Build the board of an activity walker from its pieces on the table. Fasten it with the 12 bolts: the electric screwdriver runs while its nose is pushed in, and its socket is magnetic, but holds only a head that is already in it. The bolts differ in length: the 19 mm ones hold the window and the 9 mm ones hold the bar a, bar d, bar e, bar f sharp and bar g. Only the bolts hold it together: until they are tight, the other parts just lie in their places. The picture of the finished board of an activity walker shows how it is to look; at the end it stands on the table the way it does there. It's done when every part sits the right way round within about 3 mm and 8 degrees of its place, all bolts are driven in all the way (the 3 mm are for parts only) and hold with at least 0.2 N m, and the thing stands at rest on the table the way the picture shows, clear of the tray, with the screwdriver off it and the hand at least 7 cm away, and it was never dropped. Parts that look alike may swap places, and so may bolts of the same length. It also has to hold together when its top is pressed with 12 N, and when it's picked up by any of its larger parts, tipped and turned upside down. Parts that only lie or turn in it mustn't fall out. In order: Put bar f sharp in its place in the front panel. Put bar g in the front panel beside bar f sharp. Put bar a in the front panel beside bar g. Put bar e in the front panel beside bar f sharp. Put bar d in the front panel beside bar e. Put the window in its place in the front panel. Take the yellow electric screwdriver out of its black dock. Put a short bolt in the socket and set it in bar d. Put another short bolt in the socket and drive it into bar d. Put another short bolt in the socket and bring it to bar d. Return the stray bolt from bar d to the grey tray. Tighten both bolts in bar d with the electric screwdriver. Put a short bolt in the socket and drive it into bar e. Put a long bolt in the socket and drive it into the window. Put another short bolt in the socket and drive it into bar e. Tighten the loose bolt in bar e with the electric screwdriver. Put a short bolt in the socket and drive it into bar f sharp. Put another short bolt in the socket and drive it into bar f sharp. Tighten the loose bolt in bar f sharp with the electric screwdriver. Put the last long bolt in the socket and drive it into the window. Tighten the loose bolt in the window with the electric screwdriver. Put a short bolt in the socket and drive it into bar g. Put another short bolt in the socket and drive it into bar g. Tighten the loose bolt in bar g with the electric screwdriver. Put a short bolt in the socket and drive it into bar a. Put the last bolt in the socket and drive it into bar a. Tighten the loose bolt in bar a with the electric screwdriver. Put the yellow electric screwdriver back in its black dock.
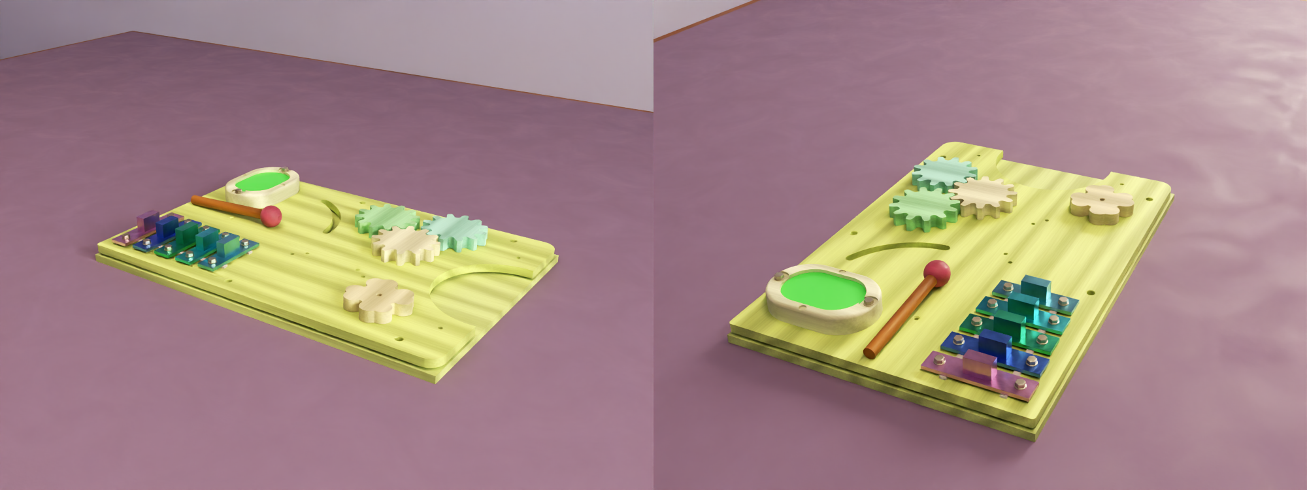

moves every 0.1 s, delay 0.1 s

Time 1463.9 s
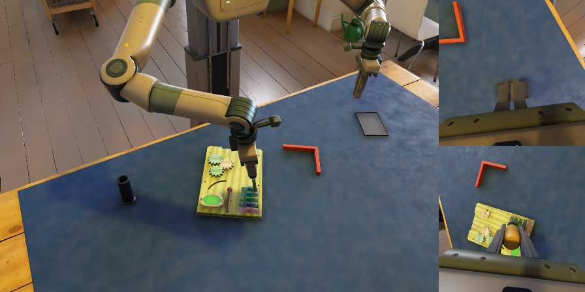C544 R523702441519595523506523403034e434632462 L633708543500600500503500600009e654654625

R491506489509500492500
R492505491508501494500
R494502494505501495500
R496499496503500497500
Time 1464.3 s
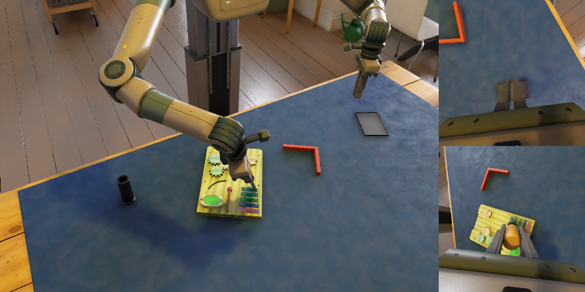C544 R520703437527590535509534406034e433634463 L633708543500600500503500600009e654654625

R498494498
R499490499
R499485501500500500500
R498482504498500501500
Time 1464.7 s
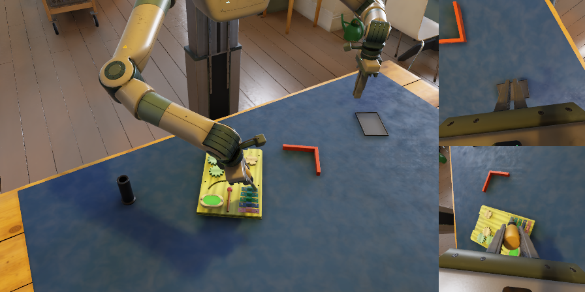C544 R520703435529588537509536407034e433634463 L634708543500600500503500600009e654654625

R498478511493500505500
R498476520486500510500
R500479529479500516500
R500486534475500518500
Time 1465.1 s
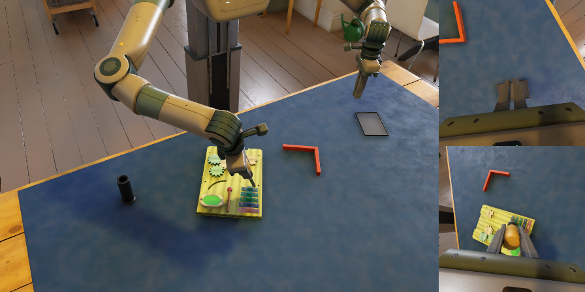C544 R519697438525592531508530405034e430631463 L633708543500600500503500600009e654654625

R502493533476500517500
R501499528480500514500
R500503518488500509500
R499505510494500504500
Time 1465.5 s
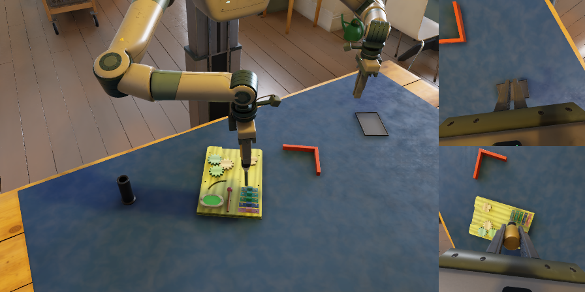C544 R520694448506600505504505400034e432627461 L634708543500600500503500600009e654654625

R499505504
R499504503
R500503502
R500502502
